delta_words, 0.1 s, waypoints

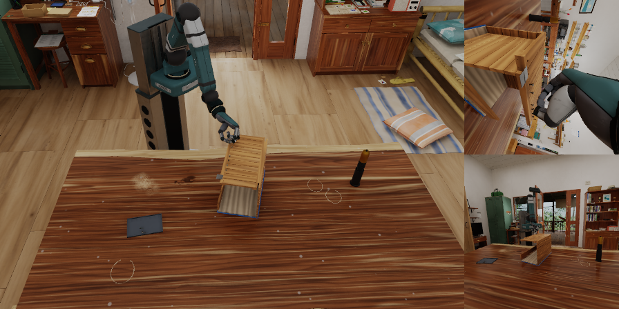R -8 1052 1177, -14 58 -80, 96 -11 -25, 0, tips 18 40 106, 19 52 108, 7 43 72. Base. Camera 1282, 1 69 73, 100 -1 0

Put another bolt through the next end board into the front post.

R right 15 away 30 tipnear 3 ccw 5 tipleft 2 open 1t500501499i500499500m500500500 B500500500
